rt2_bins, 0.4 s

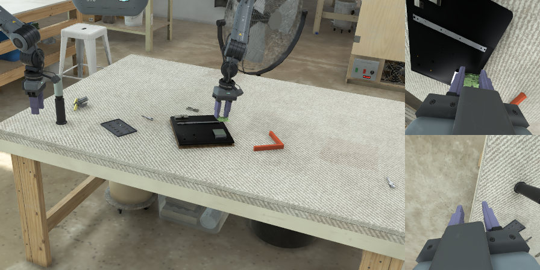R 380 -259 912, 0 -1 -100, -100 10 0, 44. L 269 481 848, 6 -10 -99, -32 94 -11, 35. Base. Camera 2073 199 1663, -89 10 -45, 8 99 6

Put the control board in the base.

0 128 128 128 128 128 128 136 157 63 125 139 133 104 255 128 128 128
